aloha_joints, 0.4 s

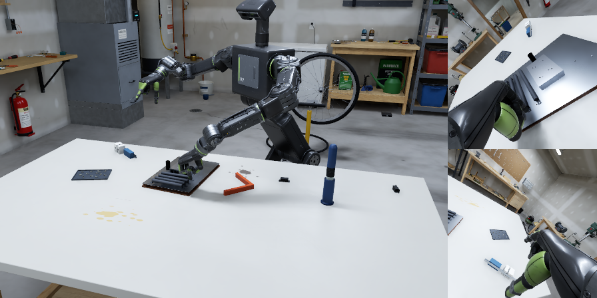R joints 43 61 -37 122 45 -61 37, 520 -239 1018, 33 9 -94, 91 24 34, 72, tips 15 -12 123, 15 106 123, 6 43 75, -10 40 66, -21 39 59. L joints 79 48 -106 73 120 -35 -49, 555 243 808, -1 -1 -100, -57 82 0, 0, tips 21 -44 80, 17 -48 125, 6 -43 74, -10 -41 66, -22 -39 59. Torso joints 424. Base. Camera 1229 1496 1476, -52 -78 -36, -83 55 0
[1.373, 0.829, -1.855, 1.280, 2.092, -0.603, -0.851, 0.00, 0.021, -0.044, 0.080, 0.017, -0.048, 0.125, 0.006, -0.043, 0.074, -0.010, -0.041, 0.066, -0.022, -0.039, 0.059, 0.754, 1.068, -0.638, 2.128, 0.791, -1.067, 0.638, 0.75, 0.015, -0.012, 0.123, 0.015, 0.106, 0.123, 0.006, 0.043, 0.075, -0.010, 0.040, 0.066, -0.021, 0.039, 0.059, 0.424, 0.000, 0.000, 0.000]

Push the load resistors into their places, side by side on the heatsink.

[1.468, 0.846, -1.964, 1.438, 2.002, -0.527, -0.672, 0.00, 0.021, -0.044, 0.080, 0.017, -0.048, 0.124, 0.006, -0.043, 0.074, -0.010, -0.041, 0.067, -0.022, -0.039, 0.059, 0.757, 1.068, -0.638, 2.127, 0.793, -1.069, 0.637, 0.75, 0.015, -0.012, 0.123, 0.015, 0.106, 0.123, 0.006, 0.043, 0.074, -0.010, 0.040, 0.066, -0.021, 0.039, 0.059, 0.423, 0.000, 0.000, 0.000]
